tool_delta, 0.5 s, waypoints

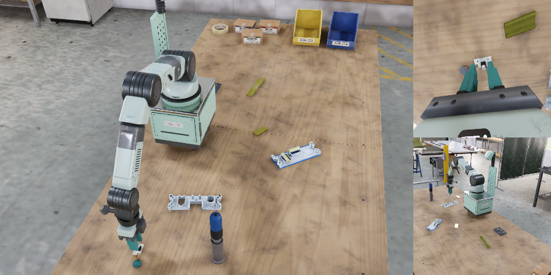R -294 1138 822, 0 100 0, 21 0 98, 26. Camera 1183, -3 65 76, 100 5 0

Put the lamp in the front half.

R502503526500500500500
